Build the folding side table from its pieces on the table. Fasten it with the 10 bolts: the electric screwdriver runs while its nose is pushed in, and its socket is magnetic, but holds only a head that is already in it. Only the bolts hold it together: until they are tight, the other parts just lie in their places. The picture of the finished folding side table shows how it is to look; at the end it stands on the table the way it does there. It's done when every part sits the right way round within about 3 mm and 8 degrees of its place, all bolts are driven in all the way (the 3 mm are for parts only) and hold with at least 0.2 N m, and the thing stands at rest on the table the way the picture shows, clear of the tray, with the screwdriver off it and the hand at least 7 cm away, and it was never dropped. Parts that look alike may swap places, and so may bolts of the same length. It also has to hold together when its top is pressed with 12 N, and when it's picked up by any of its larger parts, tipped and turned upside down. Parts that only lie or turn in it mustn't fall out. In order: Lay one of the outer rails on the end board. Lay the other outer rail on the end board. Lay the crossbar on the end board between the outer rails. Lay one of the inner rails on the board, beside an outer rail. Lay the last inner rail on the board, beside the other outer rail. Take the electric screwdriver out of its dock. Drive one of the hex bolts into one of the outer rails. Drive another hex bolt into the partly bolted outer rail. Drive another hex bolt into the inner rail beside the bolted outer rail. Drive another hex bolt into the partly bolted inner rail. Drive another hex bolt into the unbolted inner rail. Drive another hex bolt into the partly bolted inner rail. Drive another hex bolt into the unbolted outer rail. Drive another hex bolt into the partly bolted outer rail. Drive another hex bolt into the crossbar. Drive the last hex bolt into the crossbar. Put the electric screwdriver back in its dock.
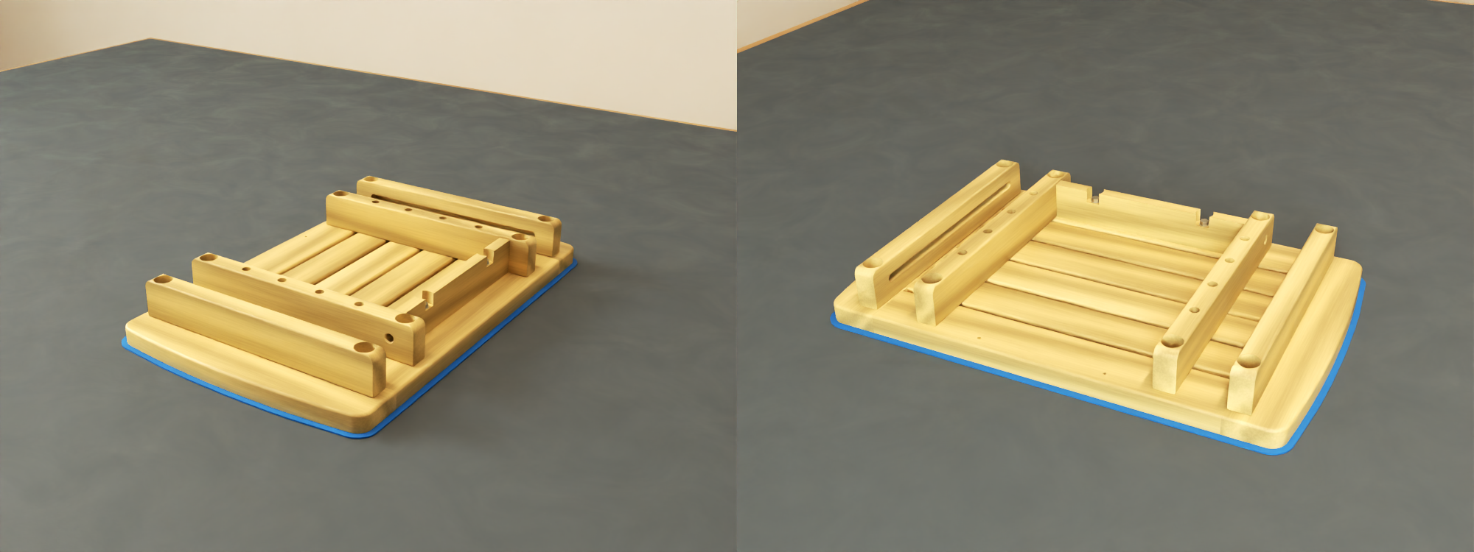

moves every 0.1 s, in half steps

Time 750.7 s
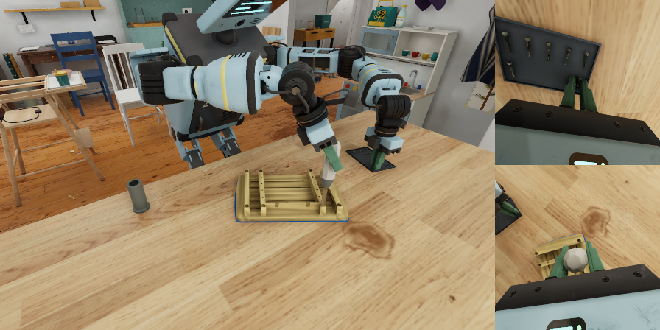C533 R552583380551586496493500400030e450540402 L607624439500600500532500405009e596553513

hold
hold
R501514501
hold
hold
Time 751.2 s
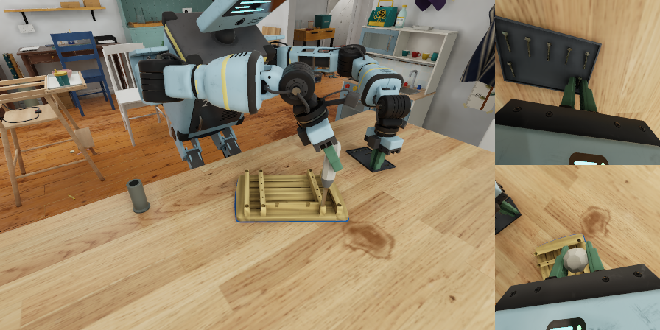C533 R553583380550586496493499400030e451539403 L607624439500600500532500405010e596552513

R501510499
hold
R500512500
R500512500
hold
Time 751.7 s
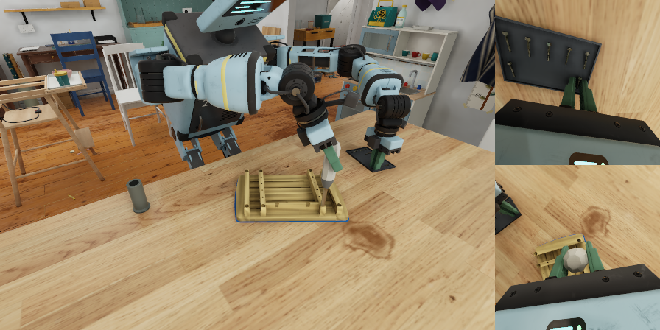C533 R552583380550586496493499400030e450540402 L607624439500600500532500405010e596552513

hold
hold
R500512500
hold
hold
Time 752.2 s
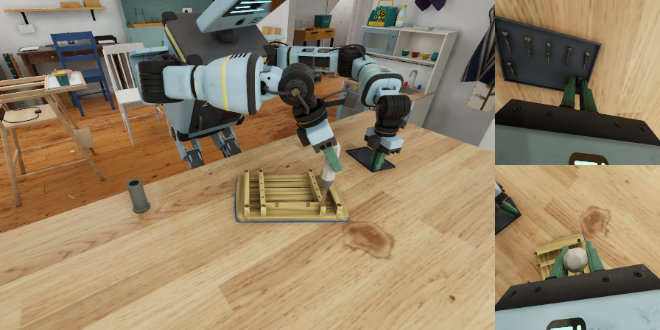C533 R552584380551586496493499400030e450540402 L607624439500600500532500405010e596552513

R500512500
hold
R501512499
R501514499
hold
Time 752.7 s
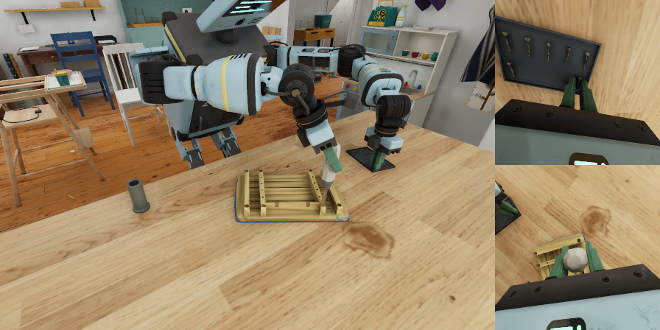C533 R552584380550586496493499400030e451540402 L607624439500600500532500405010e596552513

hold
hold
hold
hold
hold
